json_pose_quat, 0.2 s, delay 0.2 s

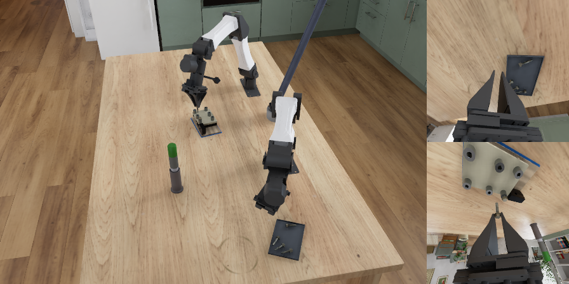R 368 -1 115, 29 30 -91, -70 71 2, 13. L 200 623 90, 10 -10 -99, -76 63 -15, 13. Camera 510 1535 1064, -11 -79 -60, -99 16 -4
{"right": {"position": [0.368, -0.001, 0.115], "rotation": [0.194, -0.368, 0.905, 0.089], "gripper": 0.013}, "left": {"position": [0.200, 0.623, 0.090], "rotation": [0.026, -0.424, 0.903, -0.069], "gripper": 0.013}}

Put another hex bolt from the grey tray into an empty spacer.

{"right": {"position": [0.368, -0.018, 0.100], "rotation": [0.185, -0.364, 0.910, 0.070], "gripper": 0.010}, "left": {"position": [0.207, 0.680, 0.080], "rotation": [0.032, -0.303, 0.952, -0.018], "gripper": 0.014}}
